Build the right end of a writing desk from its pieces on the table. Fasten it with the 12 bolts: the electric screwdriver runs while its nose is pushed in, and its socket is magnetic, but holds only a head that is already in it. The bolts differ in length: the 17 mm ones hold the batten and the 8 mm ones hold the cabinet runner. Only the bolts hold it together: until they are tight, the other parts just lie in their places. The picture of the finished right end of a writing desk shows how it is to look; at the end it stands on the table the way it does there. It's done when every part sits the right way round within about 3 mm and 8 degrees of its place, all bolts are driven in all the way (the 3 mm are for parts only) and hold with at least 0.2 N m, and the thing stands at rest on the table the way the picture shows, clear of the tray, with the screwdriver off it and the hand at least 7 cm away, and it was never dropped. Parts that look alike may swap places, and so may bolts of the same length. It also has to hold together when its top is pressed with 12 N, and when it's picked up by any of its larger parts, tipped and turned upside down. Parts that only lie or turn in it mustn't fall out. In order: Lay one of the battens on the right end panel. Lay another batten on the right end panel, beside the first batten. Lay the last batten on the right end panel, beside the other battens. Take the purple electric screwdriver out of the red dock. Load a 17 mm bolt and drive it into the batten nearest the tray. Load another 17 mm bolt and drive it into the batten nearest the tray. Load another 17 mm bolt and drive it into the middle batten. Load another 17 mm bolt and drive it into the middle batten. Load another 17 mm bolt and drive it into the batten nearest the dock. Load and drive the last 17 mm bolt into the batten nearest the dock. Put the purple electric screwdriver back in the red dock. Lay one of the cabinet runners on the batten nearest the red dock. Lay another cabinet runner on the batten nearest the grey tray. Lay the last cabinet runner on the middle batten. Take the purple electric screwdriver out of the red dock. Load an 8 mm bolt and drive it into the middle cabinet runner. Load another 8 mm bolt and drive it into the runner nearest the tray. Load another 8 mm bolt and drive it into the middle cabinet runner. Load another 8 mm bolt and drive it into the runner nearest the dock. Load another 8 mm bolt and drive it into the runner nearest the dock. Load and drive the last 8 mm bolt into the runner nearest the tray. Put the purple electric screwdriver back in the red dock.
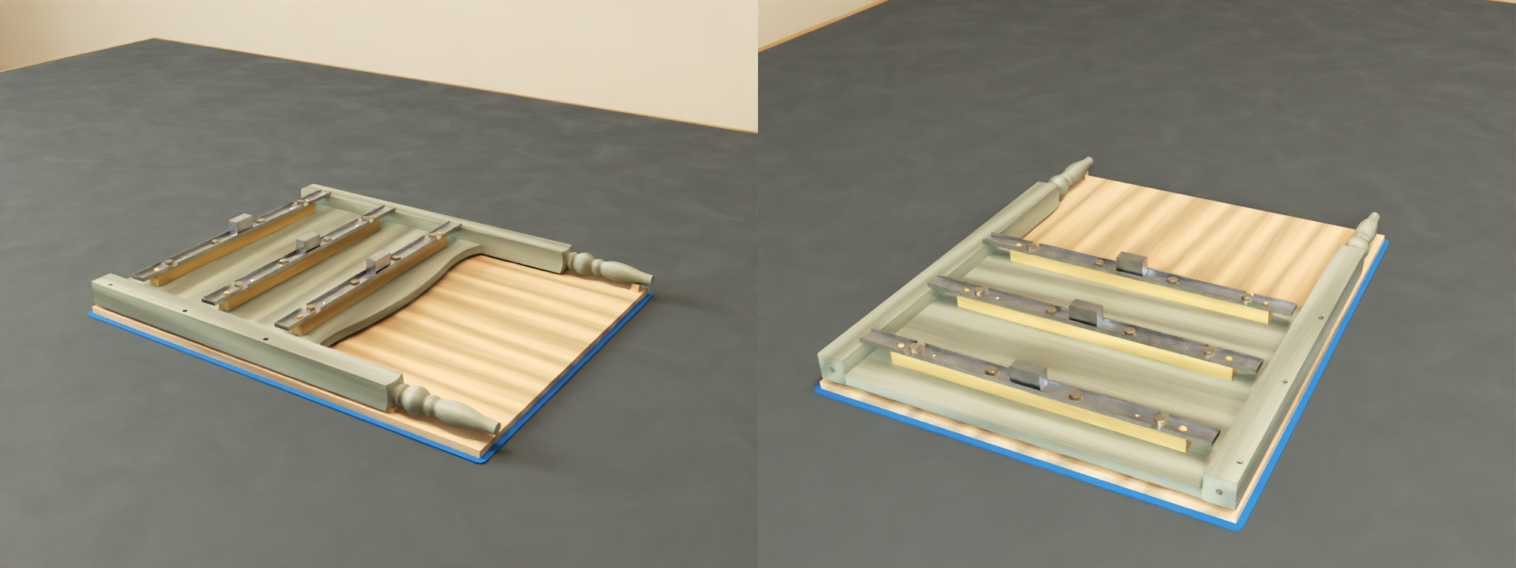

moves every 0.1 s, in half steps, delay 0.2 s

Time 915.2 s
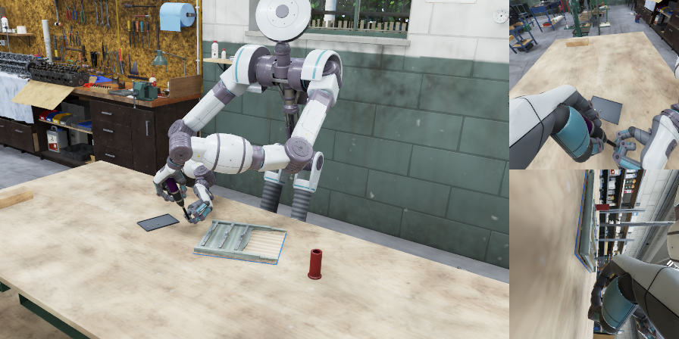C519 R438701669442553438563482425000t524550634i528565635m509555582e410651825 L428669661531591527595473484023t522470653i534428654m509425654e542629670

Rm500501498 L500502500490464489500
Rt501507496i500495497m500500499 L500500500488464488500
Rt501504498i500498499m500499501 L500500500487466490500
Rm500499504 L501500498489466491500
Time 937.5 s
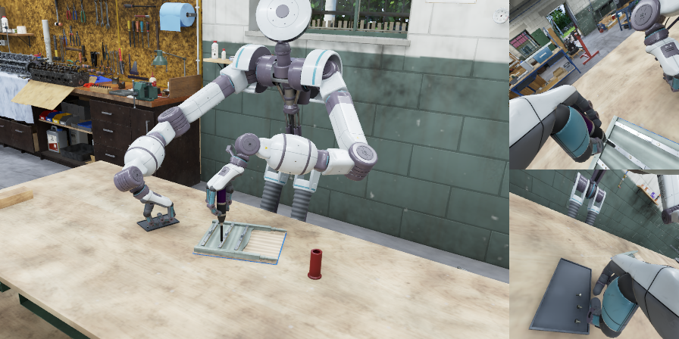C519 R410706669500600500593500537000t524544633i527573635m508554592e412620756 L473668628503600502572497569023t521470653i534428654m508425654e602632666

hold
L500500500
L499504502
L499506502
L500506500
L500498500t503463487
hold
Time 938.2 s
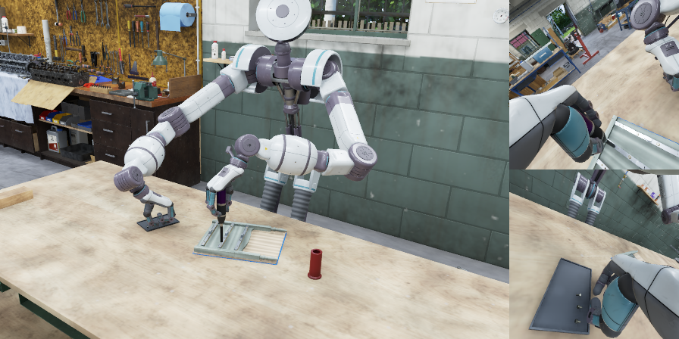C519 R410706669500600500593500537000t524544633i527573635m508554592e412620756 L472669628503600502572497569022t521470653i534428654m508425653e602632666

hold
hold
hold
hold
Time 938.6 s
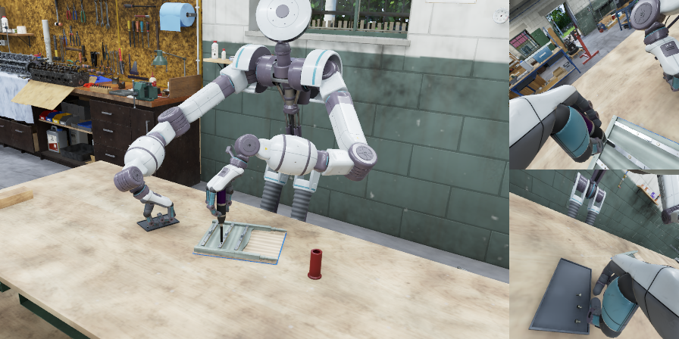C519 R410706668500600500593500537000t524544633i527573635m508554592e412620756 L472669628503600502572497569023t521470653i534428654m508425654e602632666

hold
hold
L498498499
L496498498
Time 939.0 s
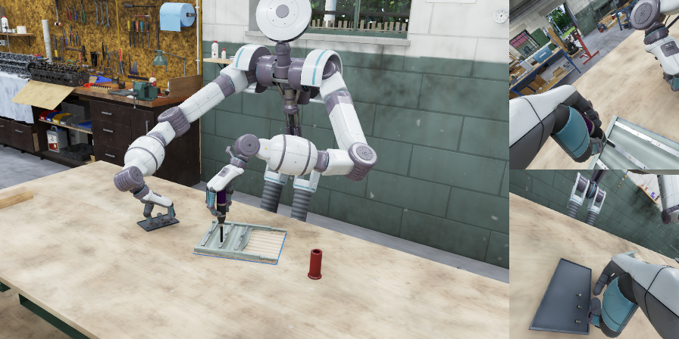C519 R410706669500600500593500537000t524544633i527573635m508554592e412620756 L472669628503600502572497569023t521470653i534428654m508425654e602632666

L499498497
hold
L504498500
L504500502
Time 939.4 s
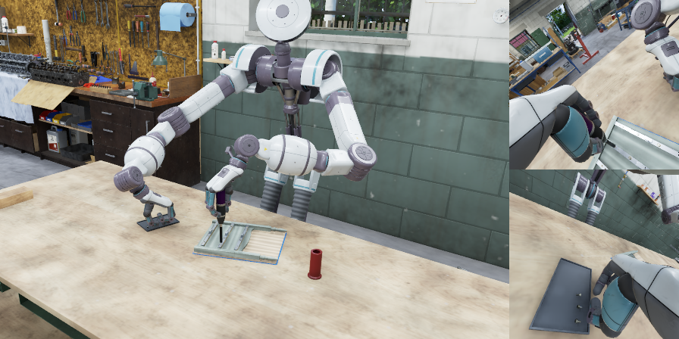C519 R410706668500600500593500537000t524544633i527573635m508554592e412620756 L472669628503600502572497569023t521470653i534428654m508425654e602633666

L503500503
L500500504
L498500504
L497500503t502463487
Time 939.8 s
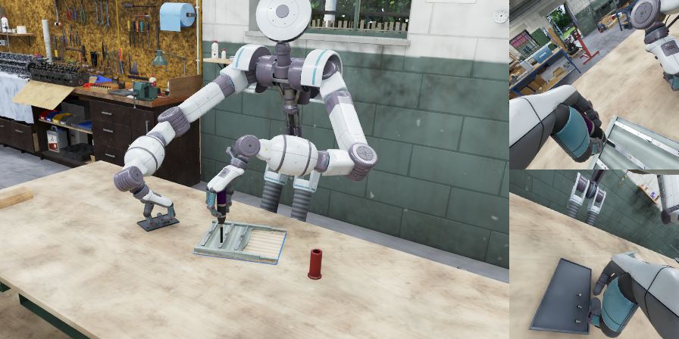C519 R410706668500600500593500537000t524544633i527573635m508554592e412620756 L473669628502600502572497569023t521470653i534428654m508425654e602633666

hold
L497498501
L496500498
hold
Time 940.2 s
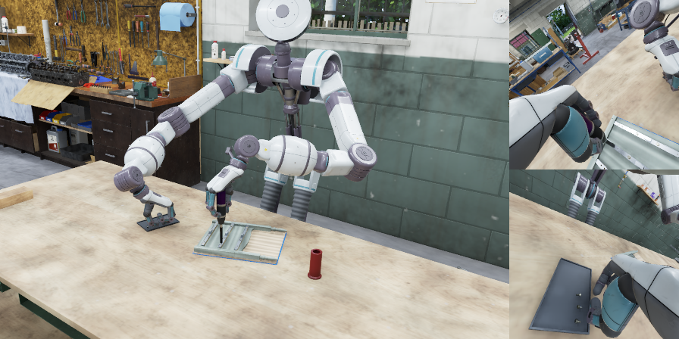C519 R410706668500600500593500537000t524544633i527573635m508554592e412620756 L472670628503600501572497569022t520470653i534428654m508425654e602633666

L499500497
L502500496t504463487
L503500497
hold
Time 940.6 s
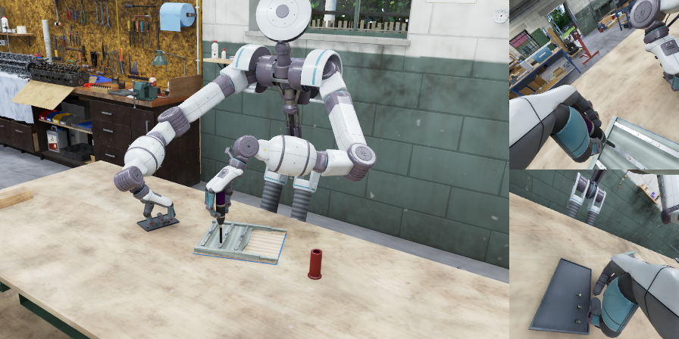C519 R410706669500600500593500537000t524544633i527573635m508554592e412620756 L472670628503600502572497569022t520470653i534428654m508425654e601633666

L502498501
L501498503
hold
hold
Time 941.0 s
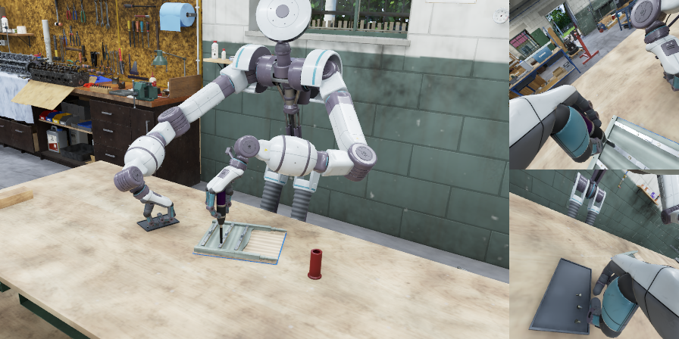C519 R410706669500600500593500537000t524544633i527573635m508554592e412620756 L472670628503600502572497569022t520470653i534428654m508425654e602633666

hold
hold
hold
L500500500
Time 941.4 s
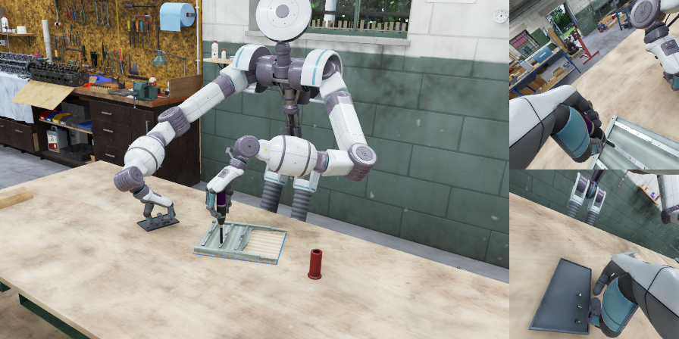C519 R410706669500600500593500537000t524544633i527573635m508554592e412620756 L472670628503600502572497569022t520470653i534428654m508425654e602633666

L500504500
L500506500
hold
L500506500
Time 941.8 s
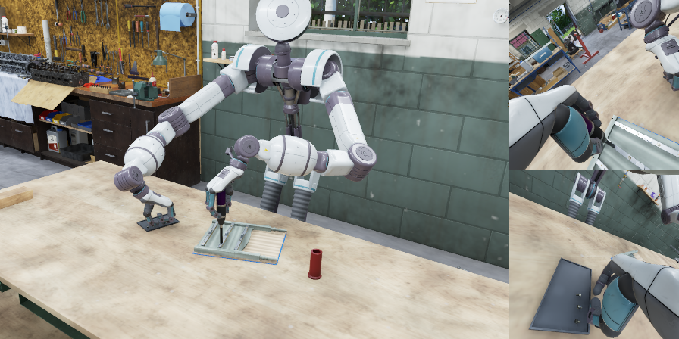C519 R410706669500600500593500537000t524544633i527573635m508554592e412620756 L472670628503600502572497569022t520470653i534428654m508425654e602633666

L500506500
hold
L500506500
hold
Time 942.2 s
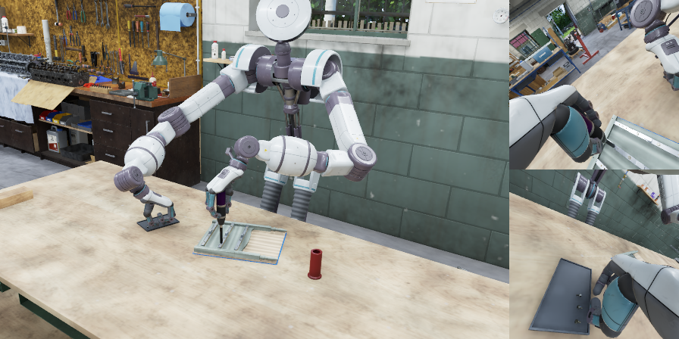C519 R410706669500600500593500537000t524544633i527573635m508554592e412620756 L472670628503600502572497569022t520470653i534428654m508425654e602633666

L500506500
hold
hold
L502506501
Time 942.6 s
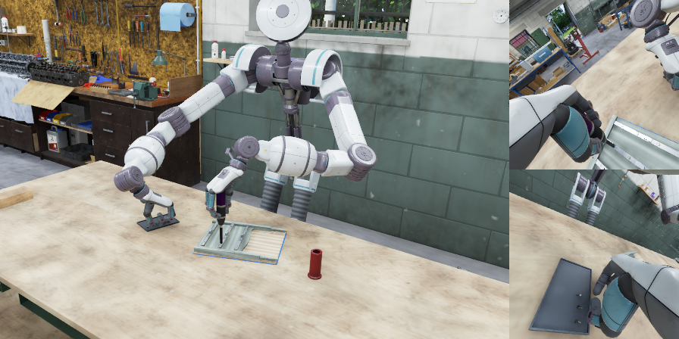C519 R410706669500600500593500537000t524544633i527573635m508554592e412620756 L472670628503600502572497569022t520470653i534428654m508425654e602633666

Li496516493
Lt505463487
L500506500
hold
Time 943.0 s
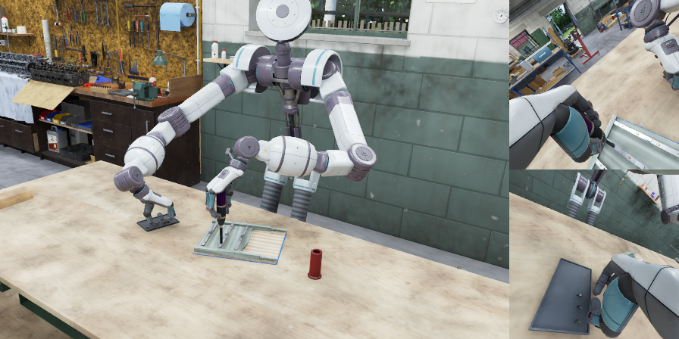C519 R410706669500600500593500537000t524544633i527573635m508554592e412620756 L472670628503600502572497569023t520470653i533428654m508425654e602633666

Lt504463487
hold
hold
hold
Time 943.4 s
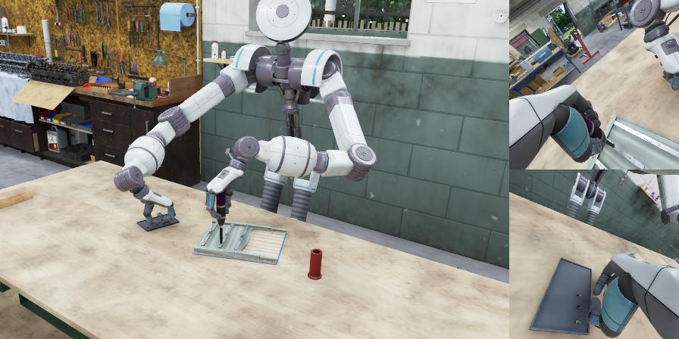C519 R410706669500600500593500537000t524544633i527573635m508554592e412620756 L472671628503600502572497569023t520470653i532428654m507425654e602633666

hold
L500508500
hold
Li498516494
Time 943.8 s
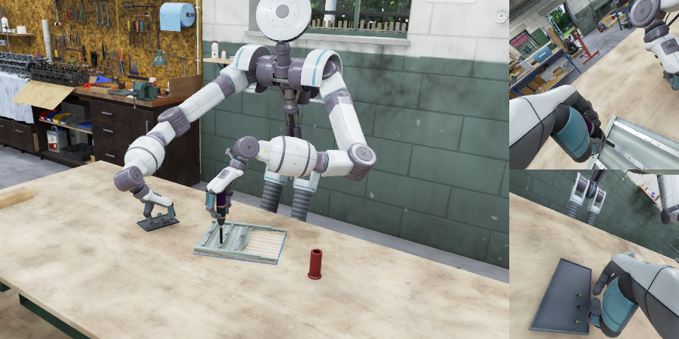C519 R410706669500600500593500537000t524544633i527573635m508554592e412620756 L472671628503600502572497569023t520470653i532428654m507425654e602633666

L502508501
hold
hold
L500510500
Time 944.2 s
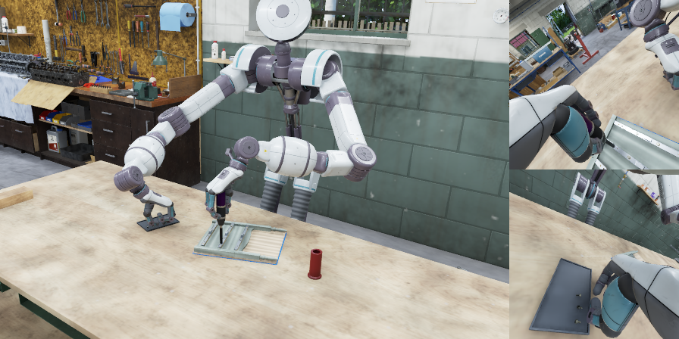C519 R410706669500600500593500537000t524544633i527573635m508554592e412620756 L472671628503600502572497569023t520470653i533428654m507425654e602633666

hold
hold
hold
hold
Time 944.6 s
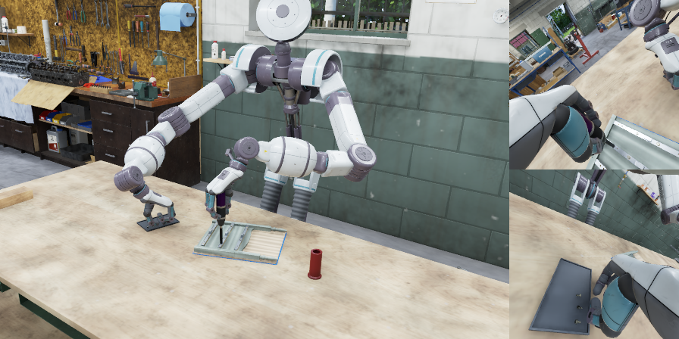C519 R410706669500600500593500537000t524544633i527573635m508554592e412620756 L472671628503600502572497569023t520470653i533428654m508425654e602634667

hold
L502510501
hold
hold
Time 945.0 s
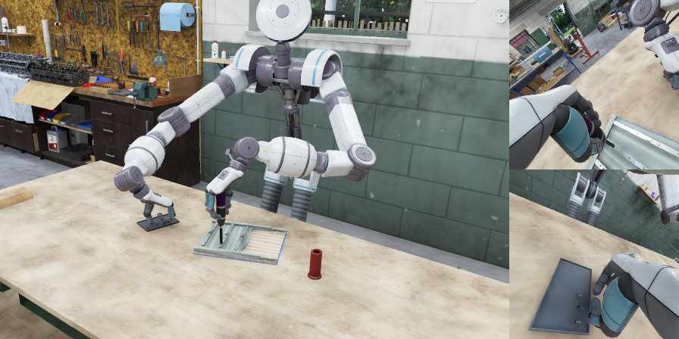C519 R410706669500600500593500537000t524544633i527573635m508554592e412620756 L472671628503600502572497569023t520470653i533428654m508425654e602634667

hold
hold
L501510498
Lt503463487
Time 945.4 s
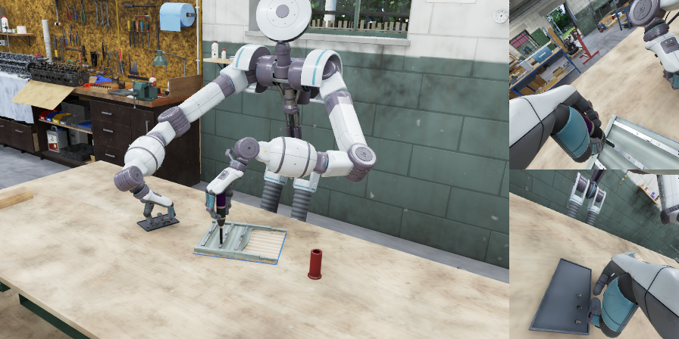C519 R410706669500600500593500537000t524544633i527573635m508554592e412620756 L472671628503600501572497569023t520470653i533428654m508425654e602634667

hold
hold
Li497517493
Lt497463487
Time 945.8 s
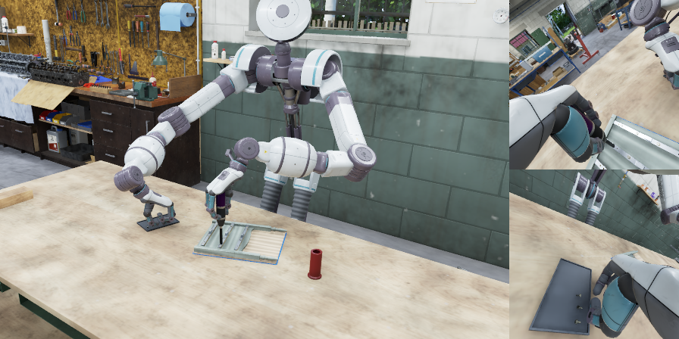C519 R410706669500600500593500537000t524544633i527573635m508554592e412620756 L472672628503600501572497570022t526470653i534427655m507427653e602634667

L501510503m500517491
Lt499463487
hold
hold
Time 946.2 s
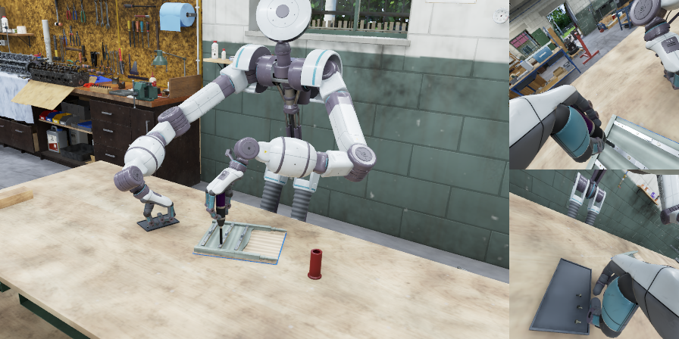C519 R410706669500600500593500537000t524544633i527573635m508554592e412620756 L472672628503600501572497569022t522470653i534428654m507426654e602634667

hold
Le469588563
hold
L502506501
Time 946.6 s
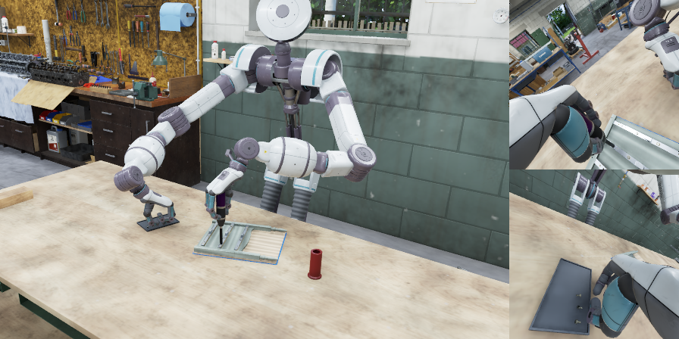C519 R410706669500600500593500537000t524544633i527573635m508554592e412620756 L472671628502600501572497569022t520470652i534429654m508426653e599640671

L501492498t505464488i497517493m500517493
L500490500
L500486500
L500484500m500517492
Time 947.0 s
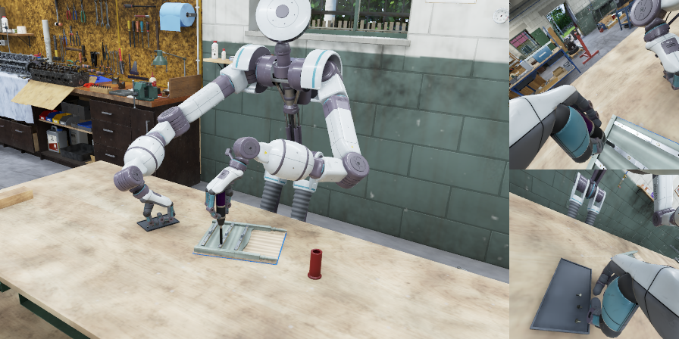C519 R410706668500600500593500537000t524544633i527573635m508554592e411620756 L472671628503600502572497569022t521470653i535428654m508425654e597644674

hold
Lt503464488
hold
hold
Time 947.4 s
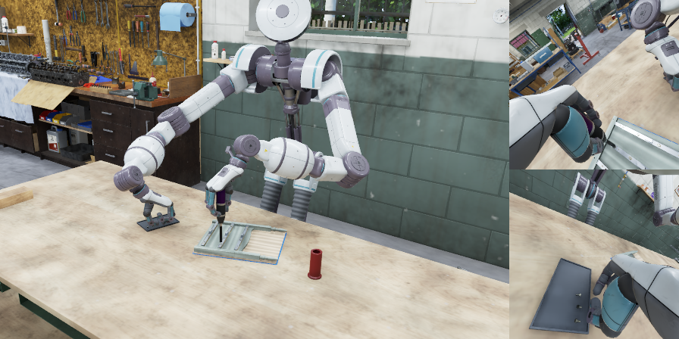C519 R410706669500600500593500537000t524544633i527573635m508554592e411620756 L472669628503600501572497569022t521470653i535428654m508426654e597644673

hold
hold
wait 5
Lt502464488
hold
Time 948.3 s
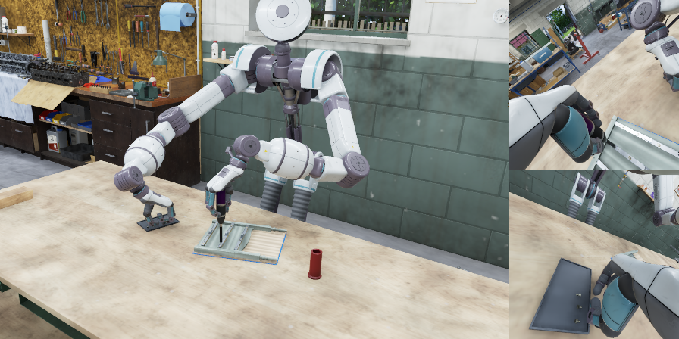C519 R410706668500600500593500537000t524544633i527573635m508554592e411620756 L472669628503600502572497569022t521470653i535428654m508425654e597644673

hold
hold
hold
hold
